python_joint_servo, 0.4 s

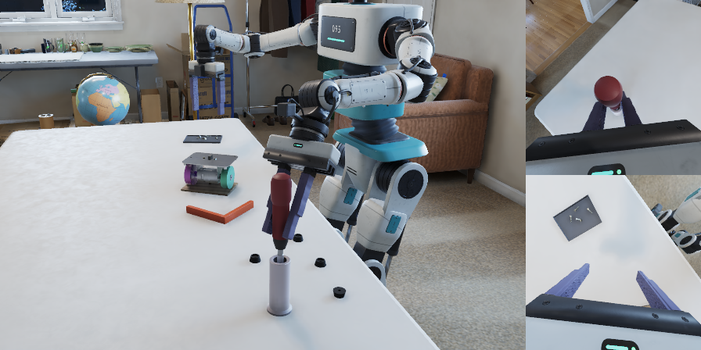R joints 63 55 -56 99 77 -103 8, 470 -320 169, 0 1 -100, -50 87 1, 112. L joints 69 55 -57 44 56 -60 25, 641 663 172, 46 33 -82, 58 -81 0, 30. Torso joints 377. Base. Camera 981 1400 572, -36 -87 -34, -92 39 0
right.servo_j([1.102, 0.959, -0.982, 1.726, 1.339, -1.798, 0.139])
right.gripper.move(0.112)
left.servo_j([1.198, 0.952, -0.989, 0.773, 0.979, -1.043, 0.436])
left.gripper.move(0.030)
torso.move(0.377)
base.move(0.000, 0.000, 0.000)

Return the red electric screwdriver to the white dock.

right.servo_j([1.102, 0.960, -0.982, 1.727, 1.339, -1.798, 0.139])
left.servo_j([1.166, 0.947, -1.041, 0.754, 1.013, -0.972, 0.456])
left.gripper.move(0.020)
